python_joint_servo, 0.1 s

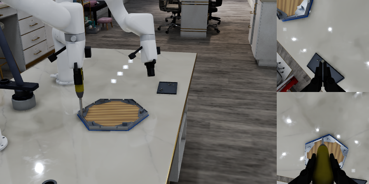R joints 58 -17 -10 142 -3 56 -148, 307 -61 185, -1 0 -100, -30 95 0, 34. L joints -44 10 41 136 28 31 -168, 522 308 93, 17 -33 -93, -60 72 -36, 2. Camera 814 -1153 620, -22 89 -39, 97 23 -2
right.servo_j([1.006, -0.304, -0.174, 2.476, -0.053, 0.969, -2.576])
right.gripper.move(0.034)
left.servo_j([-0.767, 0.166, 0.718, 2.381, 0.486, 0.536, -2.936])
left.gripper.move(0.002)

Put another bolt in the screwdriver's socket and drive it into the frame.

right.servo_j([1.006, -0.299, -0.170, 2.483, -0.060, 0.961, -2.569])
right.gripper.move(0.000)
left.servo_j([-0.856, 0.142, 0.733, 2.412, 0.757, 0.735, -2.908])
left.gripper.move(0.000)
